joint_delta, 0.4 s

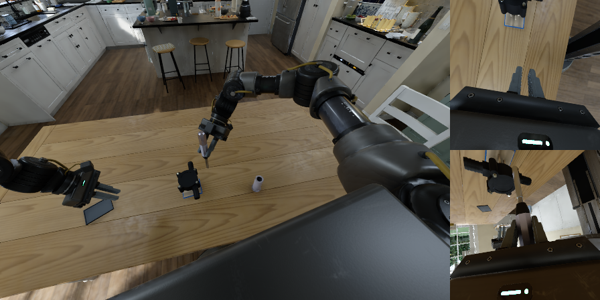R joints 89 27 -101 85 -55 46 31, 491 -75 1023, -46 62 -64, -80 -60 0, 28. L joints 84 58 -95 109 -61 15 -135, 458 272 969, -8 -49 -87, -99 15 0, 14. Torso joints 801. Base. Camera 122 -26 1490, 59 -22 -78, -35 -94 0

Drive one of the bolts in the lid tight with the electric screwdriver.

R501408497395502521500472 L500499500500500499501500
